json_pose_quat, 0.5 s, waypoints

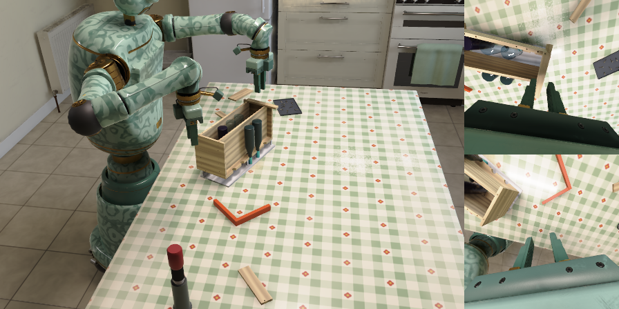R 401 -370 1013, 0 1 -100, 48 -87 -1, 33. L 546 37 996, 0 0 -100, 41 91 0, 22. Base. Camera 764 -1536 1723, -17 83 -54, 98 18 -4
{"right": {"position": [0.401, -0.370, 1.013], "rotation": [0.003, -0.968, -0.250, 0.000], "gripper": 0.033}, "left": {"position": [0.546, 0.037, 0.996], "rotation": [0.000, -0.208, -0.978, 0.000], "gripper": 0.022}, "base": [0.000, 0.000, 0.000]}

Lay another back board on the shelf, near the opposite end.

{"left": {"position": [0.545, 0.037, 0.997]}, "base": [0.002, -0.012, -0.001]}
